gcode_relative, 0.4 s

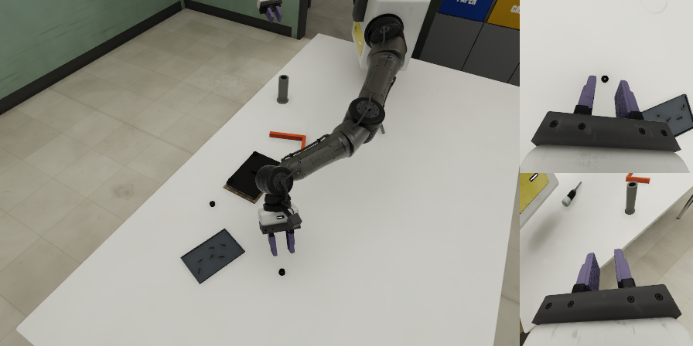R 424 -155 187, -38 82 -43, 90 43 0, 27. L 384 913 84, -15 63 -76, 97 23 0, 32. Base. Camera 418 1364 865, 3 -67 -74, -100 -5 0

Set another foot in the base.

T2 G91 G1 X-4.5 Y25.1 Z-29.5 A3.3 B0.6 C-8.7 S32.4
